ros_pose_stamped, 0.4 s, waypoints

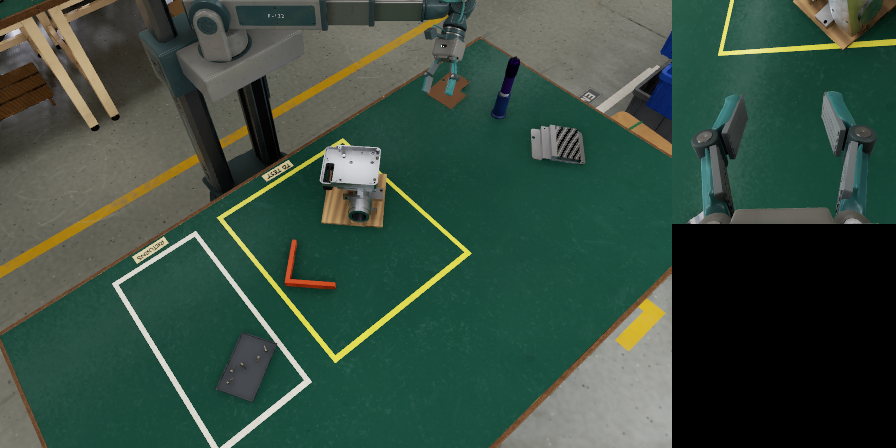R 601 345 231, 41 -68 -61, -90 -20 -38, 62. Base. Camera 1283 -489 1185, -45 31 -84, 62 78 -5
pose: {position: {x: 0.6013, y: 0.3446, z: 0.2306}, orientation: {x: 0.645, y: -0.623, z: 0.426, w: 0.116}}
gripper: {position: 0.0616}
base: {forward: 0.0000, left: 0.0000, turn_left: 0.000}

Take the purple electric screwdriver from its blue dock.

pose: {position: {x: 0.5893, y: 0.4903, z: 0.2575}, orientation: {x: 0.687, y: -0.428, z: 0.567, w: 0.151}}
base: {forward: 0.0000, left: 0.0002, turn_left: 0.000}
